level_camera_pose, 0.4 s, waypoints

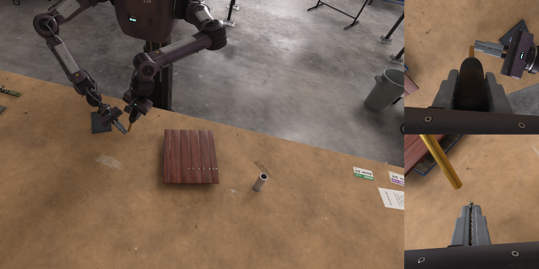R -265 998 800, 71 54 -45, -66 28 -70, 2. L -196 818 758, -27 95 16, -85 -31 42, 33. Base. Camera 1038, 10 77 63, 99 -12 0
R434750450571554455434528430002 L451705440473595516415469542033 B500500500

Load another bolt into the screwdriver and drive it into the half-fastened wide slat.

R436749449575547453447500415000 L450706440473595516415468542001
